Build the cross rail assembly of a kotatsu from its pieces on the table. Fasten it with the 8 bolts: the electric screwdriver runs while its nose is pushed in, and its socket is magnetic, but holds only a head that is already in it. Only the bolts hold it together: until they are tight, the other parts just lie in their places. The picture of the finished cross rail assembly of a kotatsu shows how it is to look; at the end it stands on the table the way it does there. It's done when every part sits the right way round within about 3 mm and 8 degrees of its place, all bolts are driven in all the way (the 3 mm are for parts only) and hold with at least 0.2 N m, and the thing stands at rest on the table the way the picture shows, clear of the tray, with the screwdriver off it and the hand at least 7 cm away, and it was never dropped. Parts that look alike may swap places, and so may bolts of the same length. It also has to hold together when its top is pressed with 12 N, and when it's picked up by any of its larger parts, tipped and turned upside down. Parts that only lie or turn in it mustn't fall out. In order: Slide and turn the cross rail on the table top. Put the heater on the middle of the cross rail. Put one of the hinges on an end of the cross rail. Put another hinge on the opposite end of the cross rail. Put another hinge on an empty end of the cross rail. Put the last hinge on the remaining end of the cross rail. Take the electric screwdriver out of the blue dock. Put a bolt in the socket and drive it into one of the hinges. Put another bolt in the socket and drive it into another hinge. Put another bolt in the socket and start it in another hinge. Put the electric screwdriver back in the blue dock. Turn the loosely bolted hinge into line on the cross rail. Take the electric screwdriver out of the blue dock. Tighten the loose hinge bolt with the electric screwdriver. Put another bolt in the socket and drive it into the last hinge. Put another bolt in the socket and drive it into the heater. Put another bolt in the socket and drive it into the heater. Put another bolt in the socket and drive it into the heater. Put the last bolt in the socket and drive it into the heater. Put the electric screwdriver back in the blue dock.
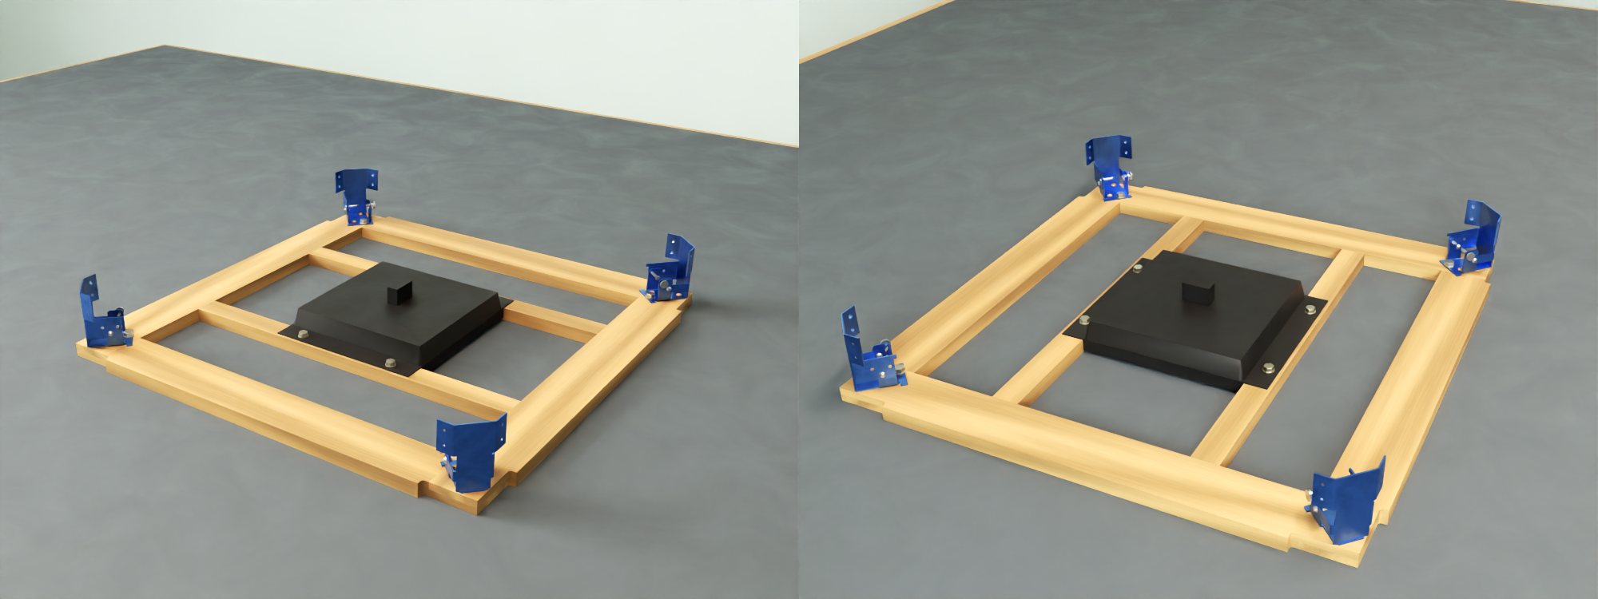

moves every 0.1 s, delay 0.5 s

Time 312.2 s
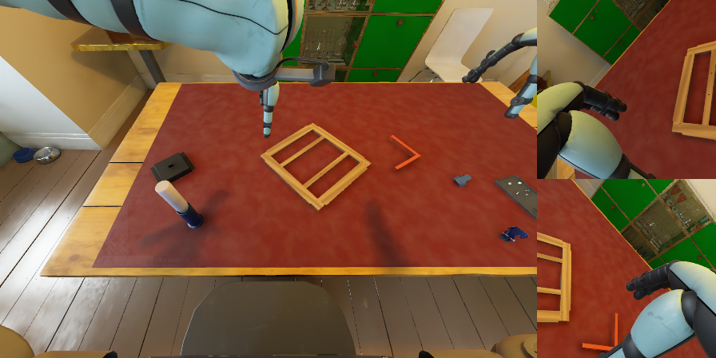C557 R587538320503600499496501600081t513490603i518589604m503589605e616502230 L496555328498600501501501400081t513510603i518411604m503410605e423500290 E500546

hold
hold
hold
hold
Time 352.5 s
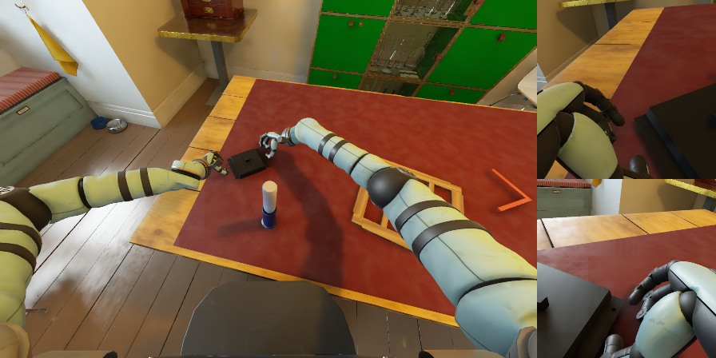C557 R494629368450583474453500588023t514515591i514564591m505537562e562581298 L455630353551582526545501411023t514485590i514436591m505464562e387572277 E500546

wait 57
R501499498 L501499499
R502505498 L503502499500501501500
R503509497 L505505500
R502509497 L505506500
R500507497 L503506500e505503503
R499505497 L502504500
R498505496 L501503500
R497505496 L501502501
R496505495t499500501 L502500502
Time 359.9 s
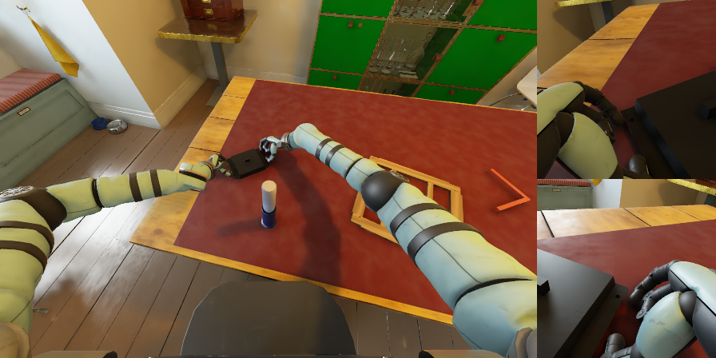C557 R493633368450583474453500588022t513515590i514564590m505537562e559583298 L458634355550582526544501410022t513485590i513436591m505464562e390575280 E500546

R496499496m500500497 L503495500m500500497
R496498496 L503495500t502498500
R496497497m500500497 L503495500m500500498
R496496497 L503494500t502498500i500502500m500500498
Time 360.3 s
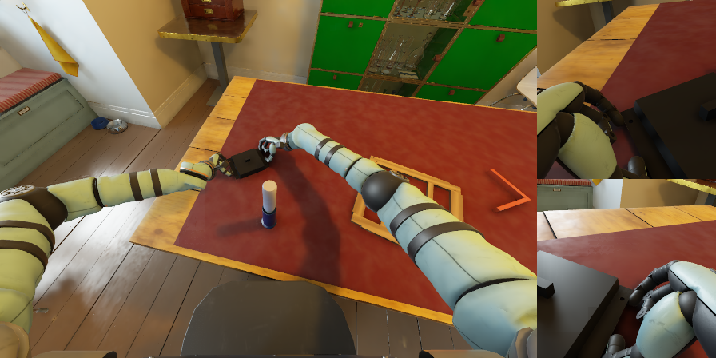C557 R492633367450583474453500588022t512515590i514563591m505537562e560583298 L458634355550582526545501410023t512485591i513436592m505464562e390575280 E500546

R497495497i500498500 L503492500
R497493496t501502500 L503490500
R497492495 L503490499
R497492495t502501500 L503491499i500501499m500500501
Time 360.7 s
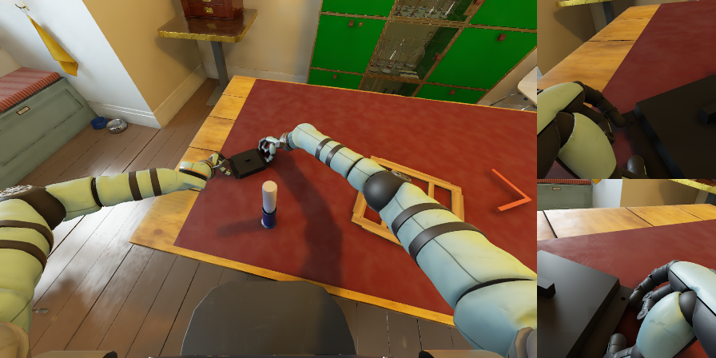C557 R492633366450583473453500588021t512516589i514562591m505537559e561583297 L458633354550582526545501411021t512484591i514438591m505464559e390574279 E500546

R498490496i500500501m500500501 L503490499m500500502
R498491496
Rm500500502 Lt503499499m500500502
R498495496
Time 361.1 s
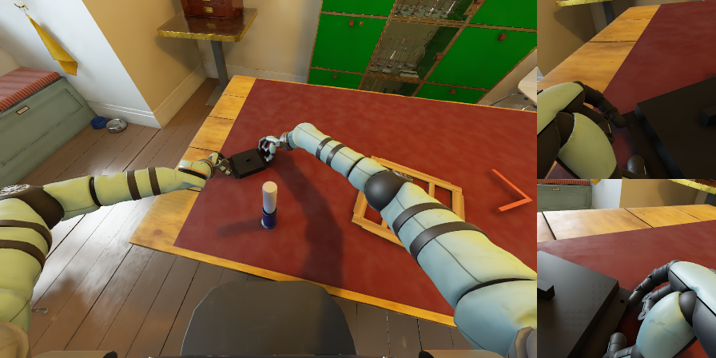C557 R492632366450583474454500589019t511517590i514561590m505537557e562583296 L458632354550582526545500411021t511484591i514438591m505463558e389573279 E500546

Rt503500500m500500502 Li500500501
Lm500500501
hold
Rm500500501
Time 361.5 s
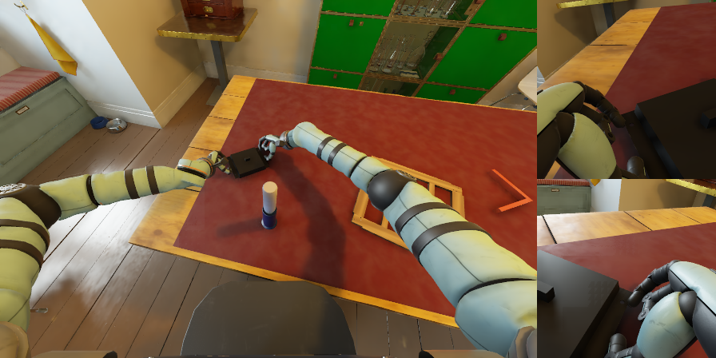C557 R492631366450583474454500589019t511517591i514561591m505537558e563582296 L458631354550582526545501411020t511484591i514438591m505464560e389573279 E500546

hold
hold
hold
hold
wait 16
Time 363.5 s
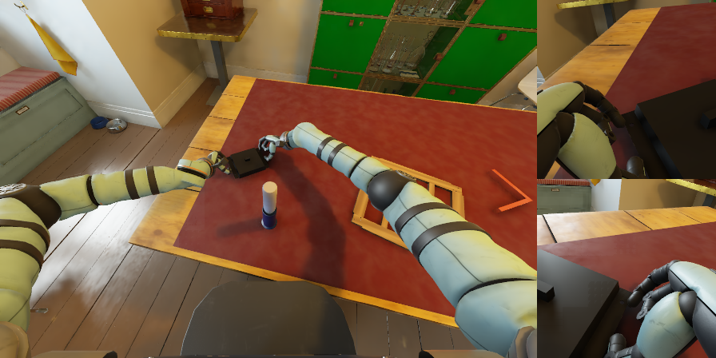C557 R492631366450583474454500589019t511517591i514561591m505537561e563582296 L458631354550582526545501411020t510484591i514438591m505464561e389573279 E500546

R498496496 L503496499
R498502496 L504502499
R498505497 L504506499
R498504497i500501500 L503503499
R499505497m500500501 L502501500
R499504498t501498500 L501501500t502501500i500501500m500500501
R500503500t500497501i500502501 L499501500t502502500i500499500e501498502
R501503501i499503501m500500501 L498500500i500498500
R502502500t499497501 L498499499t501502500m500500501
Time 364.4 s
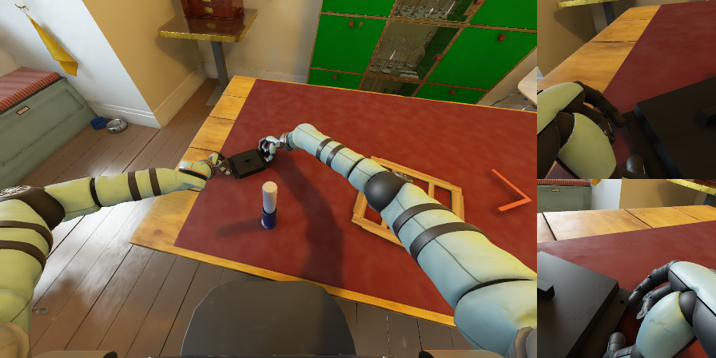C557 R492633367450583474453500589019t513517591i514561590m505537561e561583297 L458634355550582526545501411020t511483590i514437591m505464561e390575279 E500546

R503502500i498505501 L498498498
R505502500t498497501i499505502 L498498498
R505502500t497498501i498506502 L498498499
R506500501t496498501i498506502 L498497499
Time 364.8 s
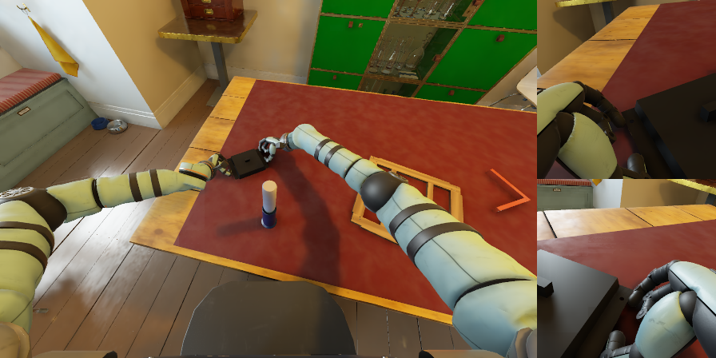C557 R492633368450582473453500588020t515517590i514561590m505537562e558583298 L458634355551582526544501410021t513484590i514438591m505464562e390575280 E500546

R507497501i498507503 L498494498
R507493502t496498501 L497489497
R506484501 L496481497
R505475499t500501500i499501500e515489505 L496474497
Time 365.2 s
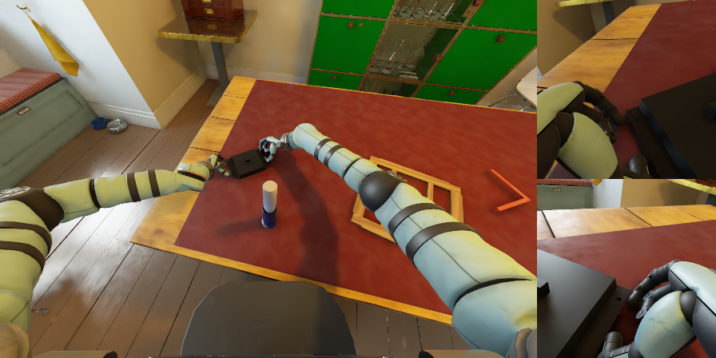C557 R493633368450583474453500588021t516515590i514561590m505537562e559583298 L457634355551582526544501410023t514485590i514436591m505464563e389574279 E500546

R505470498t501501499i500497499 L495470497
R505470499t502501499 L496471497e493480501
R504477500 L497479498
R502485500i500498499 L499488499
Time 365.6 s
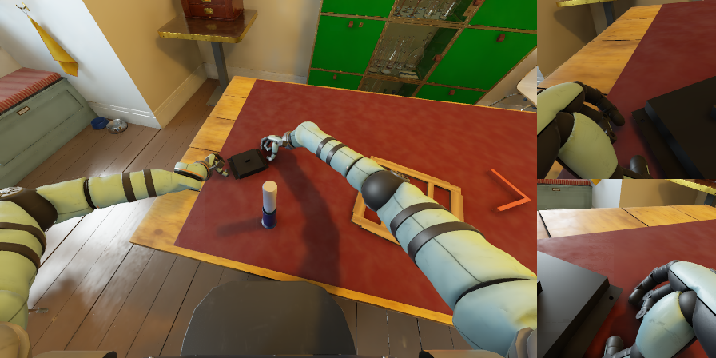C557 R495632369450583474453500588026t512513591i513567593m505537562e561582298 L455631353551582526544501410023t514485590i514436591m505464563e386571277 E500546

L500494499
hold
hold
hold
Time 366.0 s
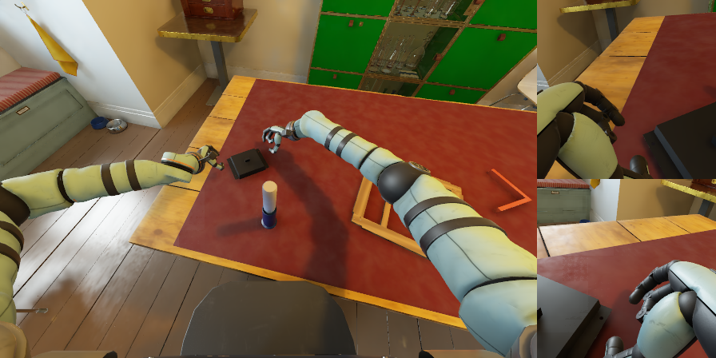C557 R497620369450583474453500588025t513514590i513566592m505537562e568576300 L453620352550582526544501410023t514485590i514436591m505464563e383563277 E500546

hold
hold
hold
hold
hold
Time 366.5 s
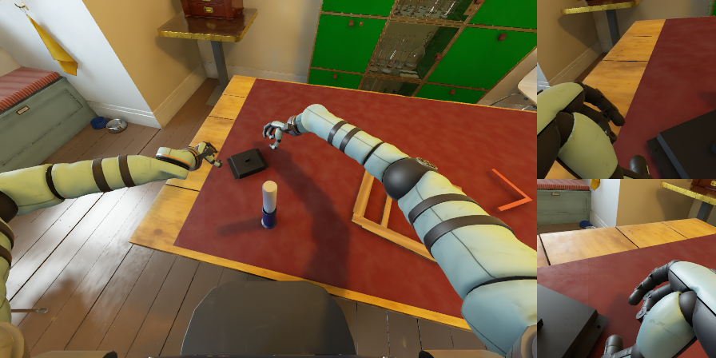C557 R497618369450583474453500588024t513514590i513564591m505537562e568576300 L453618352551582526544501410023t514485590i514436591m505464563e382563277 E500546

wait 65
R501494499 L501494499
R501490499 L501490499
R499490498 L501491498
R497493496500501501500 L502497498
R496504496 L503507499501501500500
R496517496 L504518500
R496523496 L504524501
R496523496 L504525501e509516503
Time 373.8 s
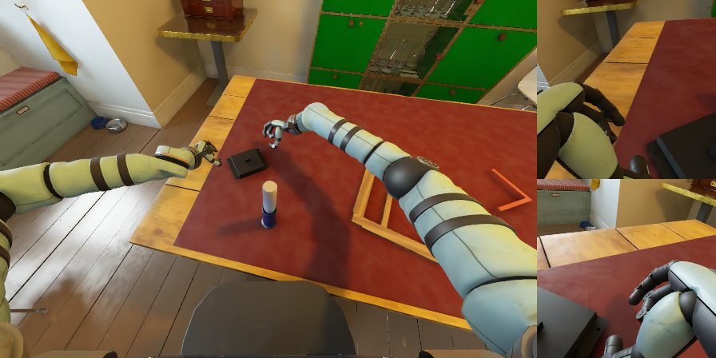C557 R497616369450583474453500588024t513514590i513564591m505537562e569575300 L453616352551582526544501410023t514485590i514436591m505464563e382561277 E500546

R497518497 L504520500500500500500
R499513497 L504513500
R500507497 L502507499
hold
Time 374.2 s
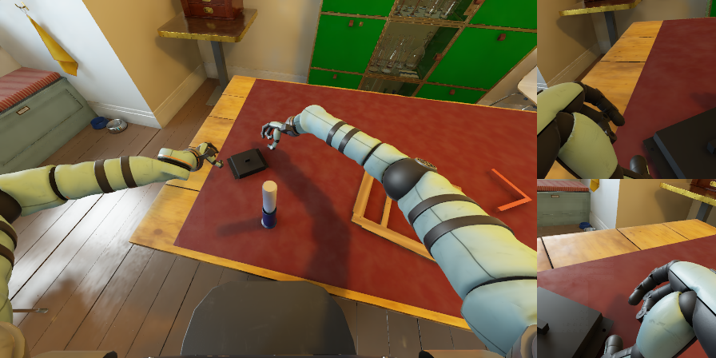C557 R495620368449582474454500589024t513514590i513564591m505537562e567578299 L454621352551582526544502410023t514485590i514436591m505464563e384567277 E500546

hold
hold
hold
hold
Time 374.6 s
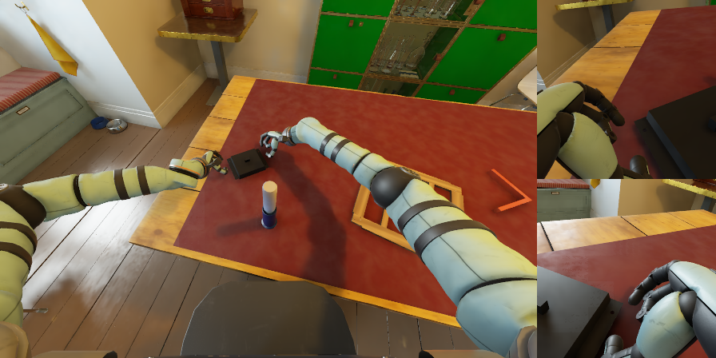C557 R494628367449582474454500589024t513514590i513564591m505537562e563581298 L455630353551582526543501410023t514485590i514436591m505464563e386571278 E500546

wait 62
R501502498 L502501500
R502507497500501499500 L504504501
R501509496 L504506501
R500508497 L503506501
R499505497 L502504500
R499504497 L502503500
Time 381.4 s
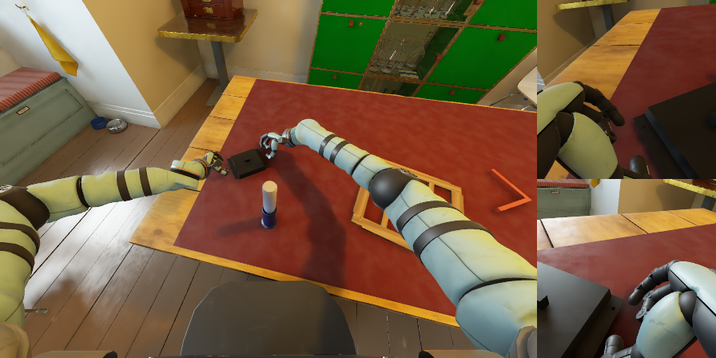C557 R494629367449582474454500589024t513514590i513564591m505537562e563582298 L455630353551582526543501410023t514485590i514436591m505464563e387572278 E500546

R498505497 L502502501
R497505496i500499501 L503501501
R496505496t500501500i500498500m500500498 L503500501
R495505495m500500497 L503500502
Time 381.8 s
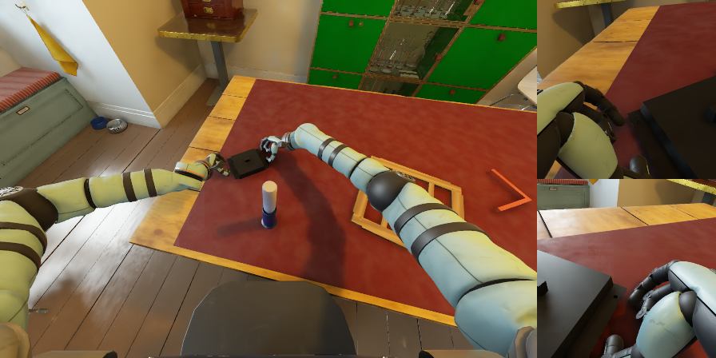C557 R494633367450582474455500589024t514514590i514564591m505537562e562583297 L457633354551582526543501410023t514485590i514436591m505464563e388574278 E500546

R494505495i500498501 L503500502t499500501
R494504496t499501501m500500497 L503500501
L503499501
R496502497i500500501 L503498501i500500501
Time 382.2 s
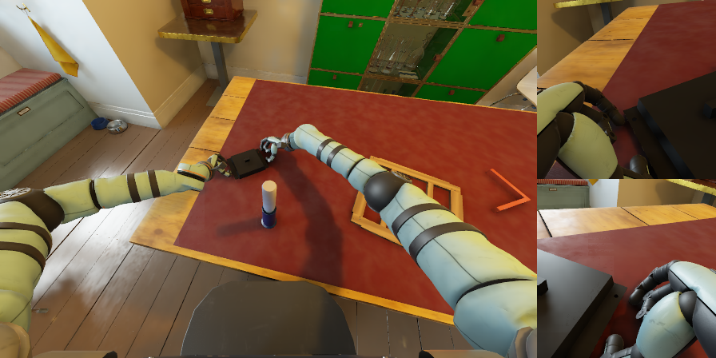C557 R493633367450583475455500589023t514515590i514564590m505537562e561583298 L457635355551582526543501410023t514485590i514436591m505464563e389575280 E500546

R496501497t500501501i500499501 L503497501i500501500
R496499497 L503496501t501498500i500502500m500500498
Rt501502501 L503495501m500500497
R497498497i500499500 L504495501i500502500
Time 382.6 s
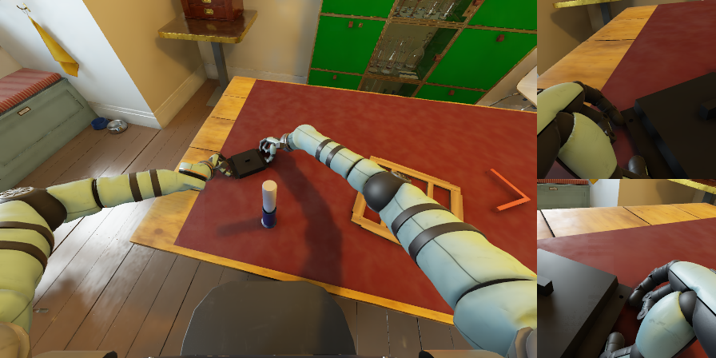C557 R492633367450583474455500589021t514516589i514561590m505537559e560584298 L458634355551582526543501410023t513485590i513436591m505464563e390575280 E500546

R497497497 L504495500m500500497
Rt501501500 L504494500
R497495497i500500501m500500501 L504493501t502498500i500502500m500500498
R497493497i500501501 L504491500
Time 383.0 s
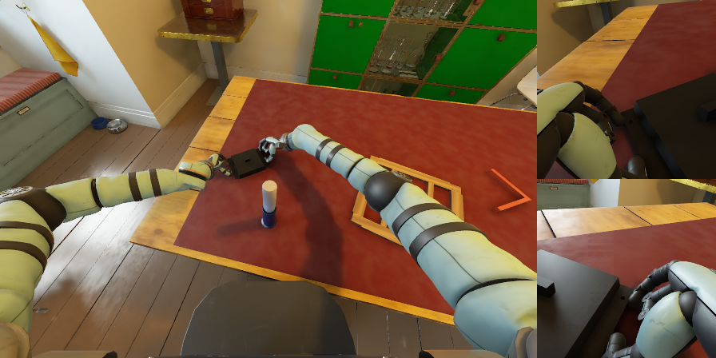C557 R492633366450583474454501589020t513517590i514561591m505537558e561583297 L458634355551582526544501410022t512485590i513437591m505464562e390575280 E500546

R496492496m500500502 L504490499
R496492496t502500500 L503490499e502493504
R497492496 L504491500
R498490496m500500501 L503491499i501503500
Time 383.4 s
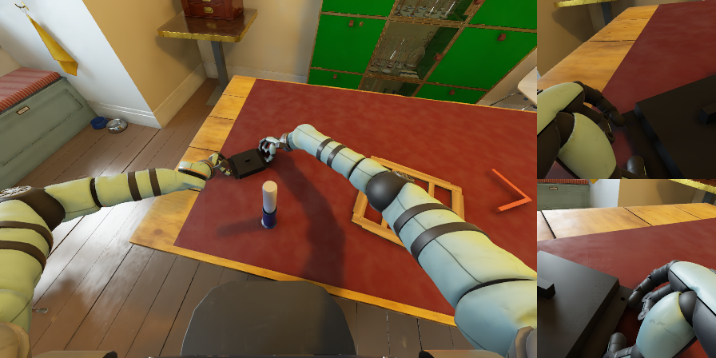C557 R492632366450583474455501589019t512517590i514560590m505537558e563583297 L458633354551582526544501410021t511484590i513437591m505464558e390574279 E500546

Lt503498499i500503500
Rm500500501
Lt503497499
hold
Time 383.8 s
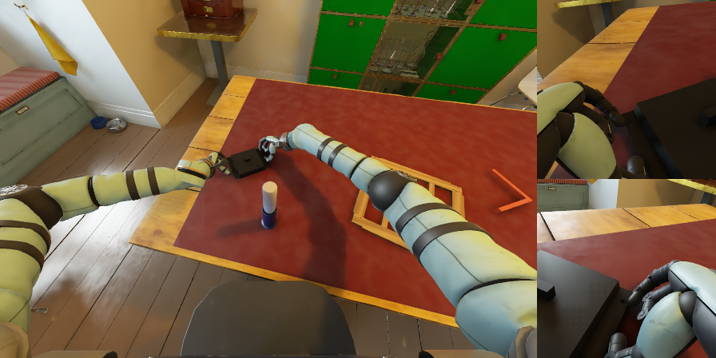C557 R492632366450583475455500589018t511518591i514560591m505537560e563583296 L458632354551582526544501410021t511484591i514437591m505464558e389573279 E500546

Li500502500
Lt503498499
Lm500500501
hold
Li500501500
Lm500500501
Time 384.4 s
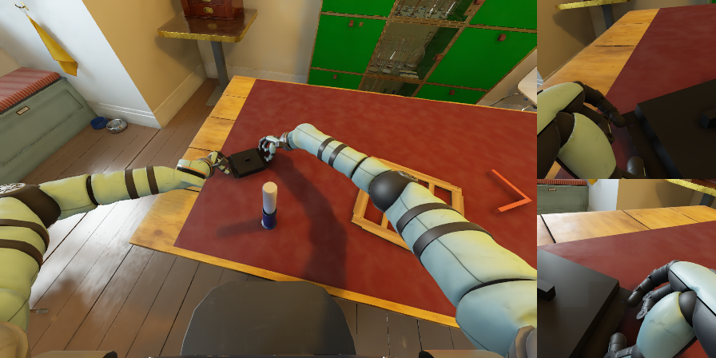C557 R492631365450583475455500589018t511518591i514560591m505537561e564583296 L458631354551582526544501410021t511484591i514438591m505464559e389573279 E500546

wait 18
R498497497 L504498499
R498503497 L503504499
R498505497 L503505499
R499503497t502499500 L502501499
R499504498i500502501m500500501 L502501499
R499503499t501498501i500502501 L500501499t502500500i500501500m500500502
R500502500t500497501i499503501 L499500499t502502500i500499500m500500503
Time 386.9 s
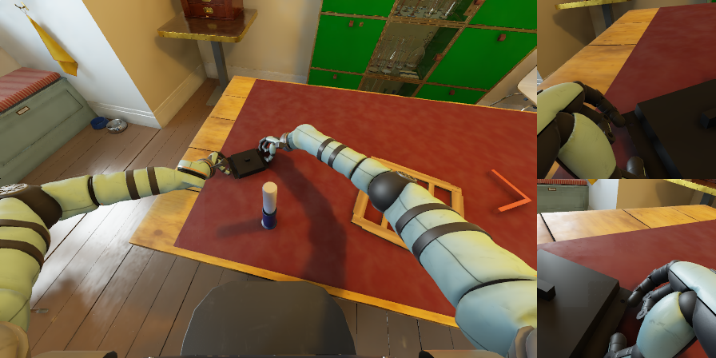C557 R492632366450583475455500589018t512518590i514560591m505537561e563583296 L458633354551582526544501410021t511484590i513437592m505464559e390574279 E500546

R502502500i499504501m500500501 L498499500i500498500
R503502500t499497501i499505501 L497498499t500503500
R504501500 L497498498
R505501500t498497502i498506502 L498498498
